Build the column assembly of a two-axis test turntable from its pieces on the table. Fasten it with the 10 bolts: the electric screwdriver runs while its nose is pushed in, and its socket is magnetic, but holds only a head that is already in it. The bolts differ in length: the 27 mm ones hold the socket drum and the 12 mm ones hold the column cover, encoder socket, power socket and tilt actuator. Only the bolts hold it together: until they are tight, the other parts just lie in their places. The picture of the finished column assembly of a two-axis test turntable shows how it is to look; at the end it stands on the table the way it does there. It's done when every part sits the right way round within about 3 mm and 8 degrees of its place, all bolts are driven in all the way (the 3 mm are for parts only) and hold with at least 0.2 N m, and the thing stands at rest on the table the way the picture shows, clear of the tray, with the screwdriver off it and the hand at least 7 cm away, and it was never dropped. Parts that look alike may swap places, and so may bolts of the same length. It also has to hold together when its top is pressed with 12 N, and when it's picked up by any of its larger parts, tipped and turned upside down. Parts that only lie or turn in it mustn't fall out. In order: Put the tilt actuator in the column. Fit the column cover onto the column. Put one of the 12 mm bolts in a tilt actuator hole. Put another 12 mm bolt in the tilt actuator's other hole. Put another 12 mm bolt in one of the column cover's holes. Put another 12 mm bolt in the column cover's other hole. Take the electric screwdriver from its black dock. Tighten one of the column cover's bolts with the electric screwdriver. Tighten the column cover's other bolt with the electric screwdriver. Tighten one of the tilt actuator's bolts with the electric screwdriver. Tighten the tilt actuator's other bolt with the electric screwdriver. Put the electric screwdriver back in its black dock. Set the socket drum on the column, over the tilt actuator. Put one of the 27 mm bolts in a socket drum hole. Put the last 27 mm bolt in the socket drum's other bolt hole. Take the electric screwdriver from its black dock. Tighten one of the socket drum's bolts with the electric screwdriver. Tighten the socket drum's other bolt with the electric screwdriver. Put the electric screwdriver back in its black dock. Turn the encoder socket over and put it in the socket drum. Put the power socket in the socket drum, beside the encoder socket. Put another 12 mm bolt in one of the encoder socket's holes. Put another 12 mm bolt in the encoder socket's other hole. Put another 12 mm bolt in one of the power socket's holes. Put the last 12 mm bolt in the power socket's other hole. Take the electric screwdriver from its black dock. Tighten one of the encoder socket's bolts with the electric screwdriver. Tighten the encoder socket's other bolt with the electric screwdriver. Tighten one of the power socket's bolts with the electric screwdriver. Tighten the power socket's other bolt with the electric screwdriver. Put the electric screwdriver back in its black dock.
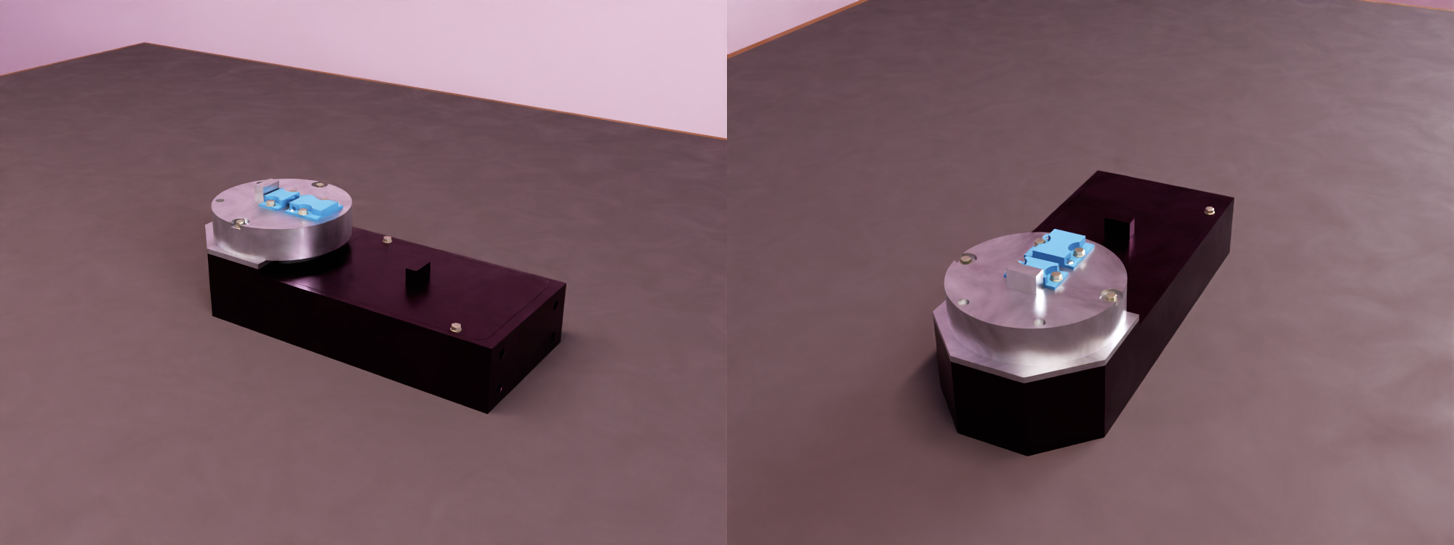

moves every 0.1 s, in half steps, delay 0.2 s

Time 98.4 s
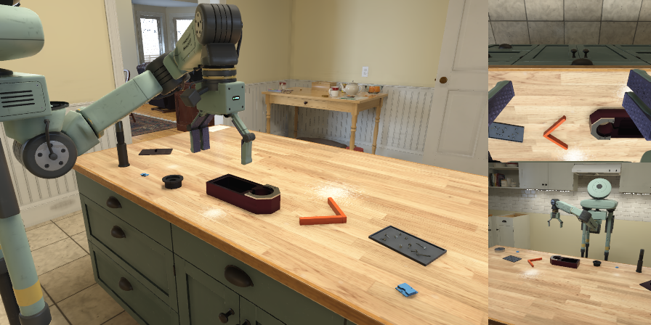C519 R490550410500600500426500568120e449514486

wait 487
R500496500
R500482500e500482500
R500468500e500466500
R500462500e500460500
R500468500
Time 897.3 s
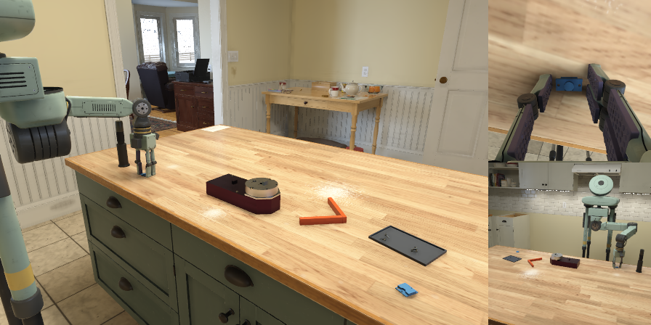C519 R403610555498600496591500458042e329540510

R500500500500500500460
hold
hold
hold
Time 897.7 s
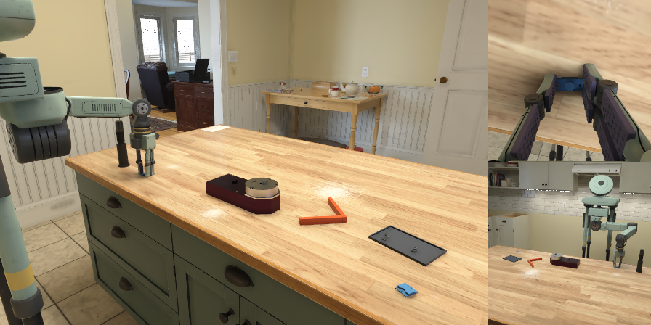C519 R403610555498600496591500458031e329540510

hold
hold
hold
hold
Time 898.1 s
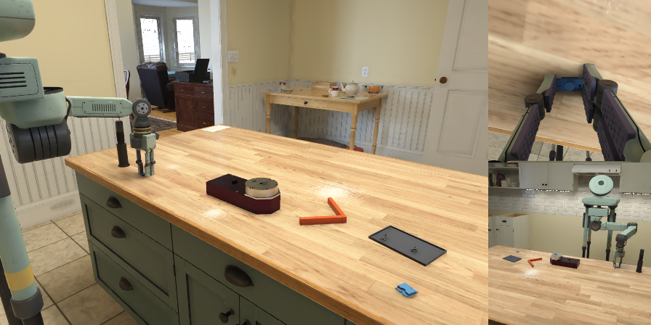C519 R403610555498600496591500458030e329540510

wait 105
R500496500500502500500
R503482498502504499500
R512466493505510496500
R524456486511520494500
R538448477515530490500
R551440468522540485500
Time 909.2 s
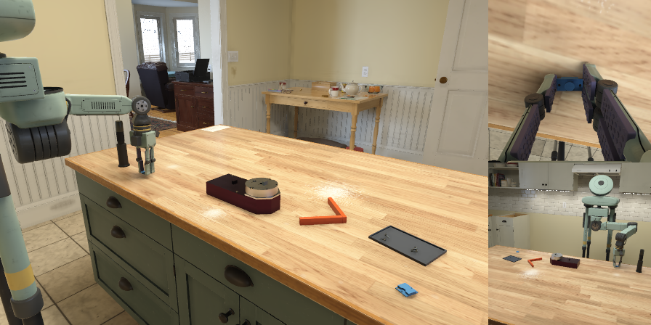C519 R405605554499600498588500453030e328537509

R560434460522550480500
R565434459523554477500
R564440462520554474500
R566446461519556470500
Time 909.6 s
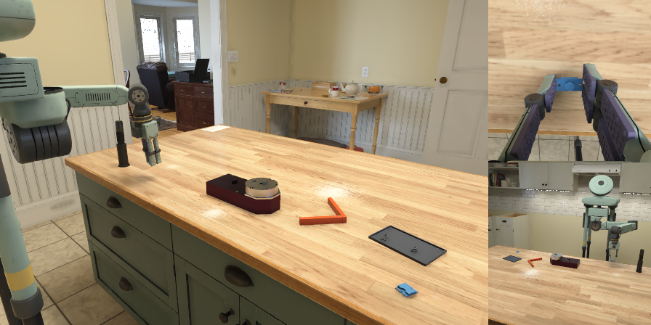C519 R416592547512599512569500428030e324534505

R564456462515556468500
R564468462512556467500
R566478464508556465500
R564486465506556465500
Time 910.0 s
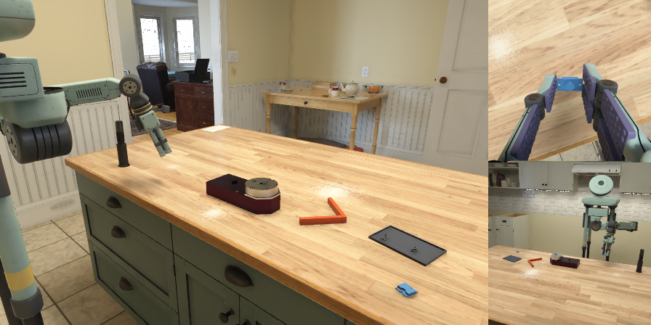C519 R428583540535592516540501408030e321539503

R565494466503554465500
R565500466498554466500
R567504465496556465500
R565504466493556465500
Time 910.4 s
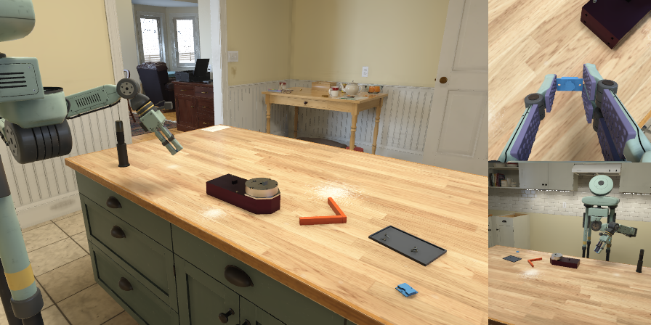C519 R443579531562578498496500400030e324559505

R565504466490556467500
R567508465485556468500
R570514466482554471500
R572518466481554472500
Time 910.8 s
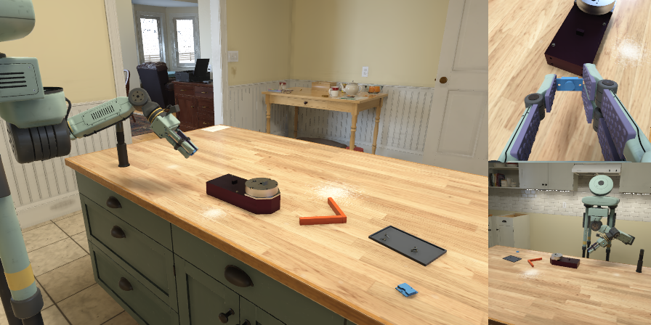C519 R455580525571563469461500408030e334572509

R572522466479556473500
R571526467476554476500
R571530467473554478500
R568528470472552484500
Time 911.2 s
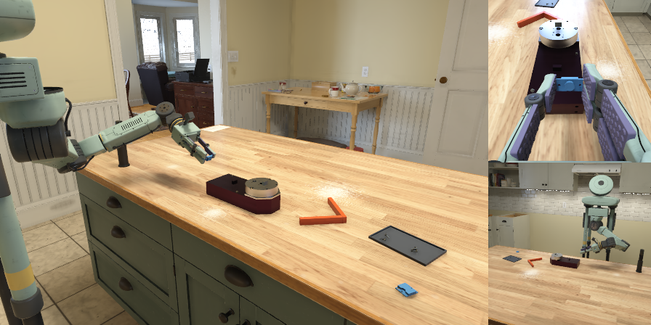C519 R472584517560539430424500435030e364585517

R563526470474548487500
R556526474478540492500
R544526481483528495500
R527520489490518497500
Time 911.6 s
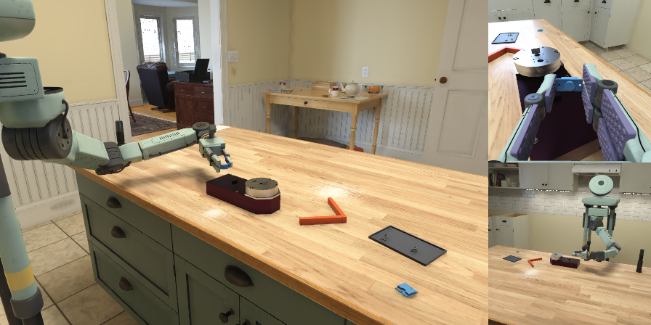C519 R484589512535518408407500464030e387585518

R513516494496510498500
R506512498
R502510499
hold
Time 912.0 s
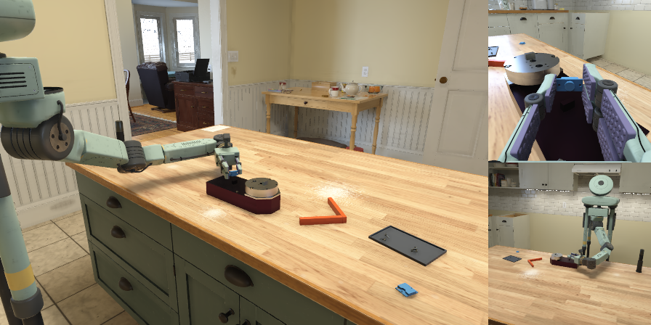C519 R491594509521509403402500479030e404583516

hold
hold
hold
hold
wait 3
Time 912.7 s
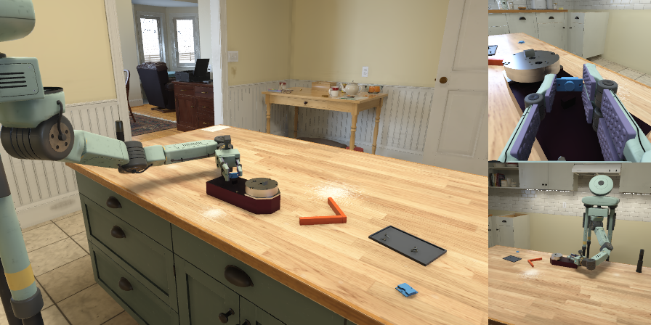C519 R491595508521509403402500479030e405584516

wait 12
R500502500
R500504500
R501506502
R501508502
R501510502
R501510502
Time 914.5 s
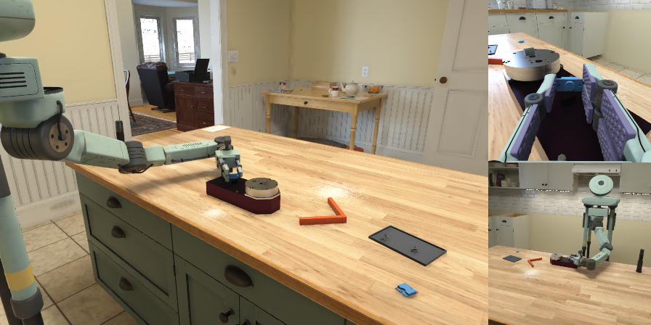C519 R491596509521509403402500479030e405584516

R501508502
hold
R500502500500500500515
R500500500500500500509
